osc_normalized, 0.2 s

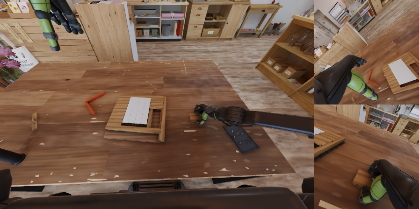R 435 -244 1, 2 36 -93, 100 -4 0, 31, tips 16 15 107, 16 79 109, 6 44 74, -10 41 66, -21 39 59. L 419 218 437, 0 0 -100, -100 0 0, 96, tips 15 12 123, 21 -106 124, 4 -106 125, -13 -107 122, -28 -104 102. Base. Head -2 50. Camera 97 -3 533, 64 -2 -77, -4 -100 0

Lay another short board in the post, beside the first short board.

[0.000, 0.000, 0.000, 0.000, 0.000, 0.000, 0.73, 0.001, 0.023, -0.007, 0.000, -0.016, -0.006, 0.000, 0.000, 0.000, 0.000, 0.000, 0.000, 0.000, 0.000, 0.000, 0.000, 0.000, 0.000, 0.000, 0.000, 0.000, -1.00, 0.000, 0.000, 0.000, 0.000, 0.000, 0.000, 0.000, 0.000, 0.000, 0.000, 0.000, 0.000, 0.000, 0.000, 0.000, 0.000, 0.000, 0.000, 0.000, 0.000]
